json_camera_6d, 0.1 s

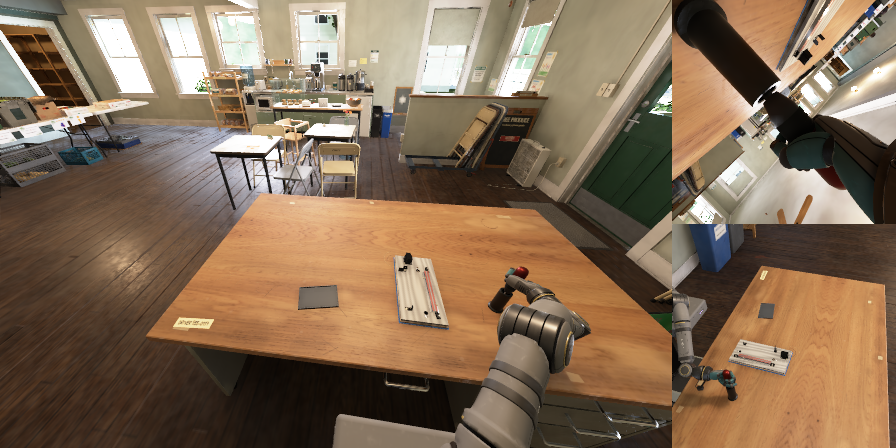R 615 157 757, 60 -43 68, -80 -29 52, 0, tips 30 55 85, 16 30 60, 4 29 59. Base. Camera 732, 0 -80 -59
{"arm": {"position": [0.615, 0.157, 0.757], "rotation": [0.027, 0.855, 0.518, -0.799, -0.293, 0.525], "gripper": 0.000, "thumb": [0.030, 0.055, 0.085], "index": [0.016, 0.030, 0.060], "middle": [0.004, 0.029, 0.059]}, "base": [0.000, 0.000, 0.000]}

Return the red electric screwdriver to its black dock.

{"arm": {"position": [0.615, 0.158, 0.757], "rotation": [0.023, 0.857, 0.514, -0.799, -0.293, 0.525], "gripper": 0.000, "thumb": [0.028, 0.061, 0.082], "index": [0.017, 0.037, 0.045], "middle": [0.004, 0.039, 0.046]}, "base": [0.000, 0.000, 0.000]}
